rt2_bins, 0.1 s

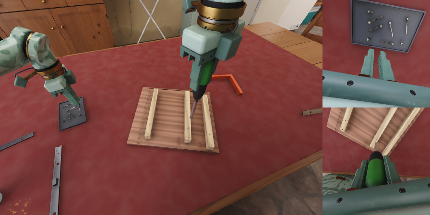R 456 -136 1000, -1 -1 -100, 50 -87 0, 30. L 613 264 824, -3 -9 -100, 97 24 -5, 11. Base. Head -8 50. Camera 216 -10 1210, 64 -9 -77, -13 -99 0

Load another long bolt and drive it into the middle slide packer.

0 128 128 128 128 128 128 208 135 141 126 131 127 149 230 128 128 128 128 128
